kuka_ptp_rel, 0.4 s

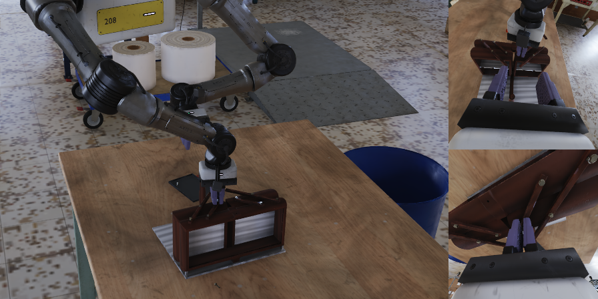R joints 69 3 -117 73 76 -58 -76, 467 36 183, -1 0 -100, -43 -90 0, 6. L joints 34 37 -108 126 -47 -83 -83, 308 81 274, 90 -25 -36, -27 -96 0, 54. Torso joints 583. Base. Camera 1778 -906 1174, -71 52 -46, 58 81 2

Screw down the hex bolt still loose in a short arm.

R: PTP_REL {A1 -1.82, A2 1.09, A3 3.59, A4 0.19, A5 -2.80, A6 -2.57, A7 51.03}
R: GRIP(0.4)
L: PTP_REL {A1 0.13, A2 0.04, A3 0.08, A4 0.32, A5 0.16, A6 -0.12, A7 -0.23}
SET_torso({t1 -1.9})
